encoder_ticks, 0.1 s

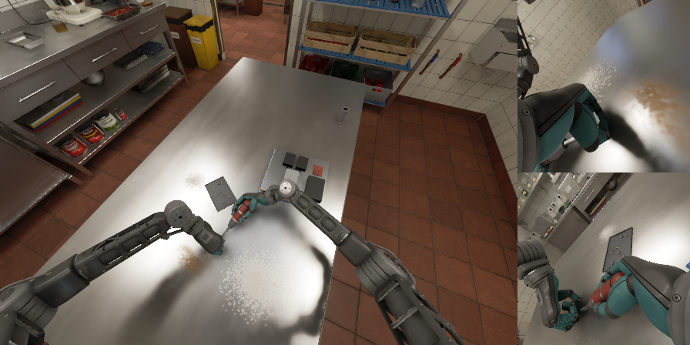R joints 36 18 -56 72 101 -62 16, 437 84 808, -75 59 -30, 66 65 -37, 27, tips 15 26 124, 24 67 125, 6 68 126, -11 43 56. L joints 29 55 -59 111 92 -71 -94, 337 164 760, 10 -11 -99, 65 76 -2, 0, tips 18 -40 106, 19 -52 108, 7 -45 63, -10 -43 56. Torso joints 327. Base. Head 1 58. Camera 228 1 1477, 52 1 -85, 1 -100 0
2458,2249,1415,2872,3198,1346,2226,27,15,26,124,24,67,125,6,68,126,-11,43,56,2381,2674,1378,3308,3090,1240,979,0,18,-40,106,19,-52,108,7,-45,63,-10,-43,56,327,0,0,2048,2056,2713

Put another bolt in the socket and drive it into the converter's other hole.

2457,2251,1415,2878,3197,1348,2229,12,19,57,113,21,51,120,5,54,120,-11,43,56,2382,2675,1377,3308,3091,1240,979,0,18,-45,103,20,-46,104,7,-45,64,-10,-43,57,328,0,0,2048,2057,2713
